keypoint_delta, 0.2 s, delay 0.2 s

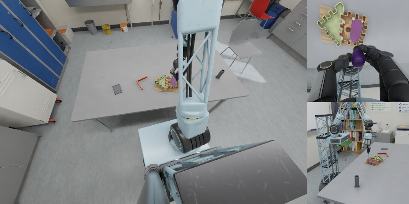R 216 675 640, 6 100 0, 99 -6 9, 26, tips 0 -26 175, 30 10 177, 0 24 177, -30 95 176. Base. Camera 876, 0 88 48, 100 0 0

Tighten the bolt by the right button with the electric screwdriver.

R446508508560498493529488490t500523491i500486494m500478492r500500500
